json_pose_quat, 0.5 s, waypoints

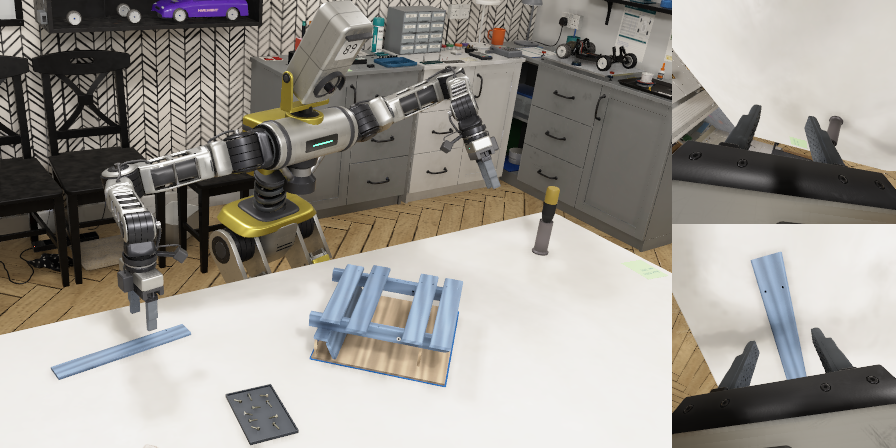R 217 -622 74, 0 1 -100, 99 -12 0, 69. L 483 260 253, 54 5 -84, -63 69 -37, 58. Base. Camera 1391 -1341 944, -61 67 -42, 72 69 7
{"right": {"position": [0.217, -0.622, 0.074], "rotation": [0.004, -0.750, -0.662, -0.003], "gripper": 0.069}, "left": {"position": [0.483, 0.260, 0.253], "rotation": [0.270, -0.385, 0.878, -0.092], "gripper": 0.058}, "base": [0.000, 0.000, 0.000]}

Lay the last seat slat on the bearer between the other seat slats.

{"right": {"position": [0.216, -0.621, 0.066], "rotation": [0.002, -0.750, -0.661, -0.002]}}
